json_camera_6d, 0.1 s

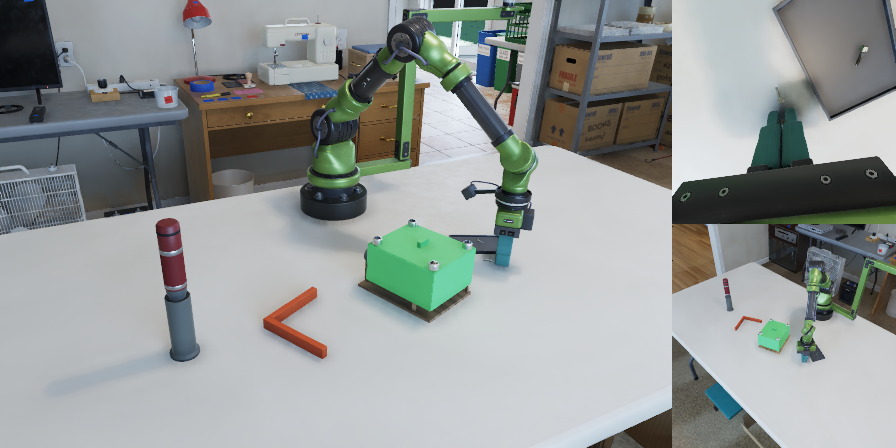R 348 71 1150, -1 90 44, 34 -41 85, 6. Camera 581, 1 -90 -44
{"arm": {"position": [0.348, 0.071, 1.150], "rotation": [-0.941, -0.158, 0.300, 0.339, -0.412, 0.846], "gripper": 0.006}}

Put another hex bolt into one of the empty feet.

{"arm": {"position": [0.357, 0.073, 1.148], "rotation": [-0.940, -0.159, 0.301, 0.340, -0.411, 0.846], "gripper": 0.006}}
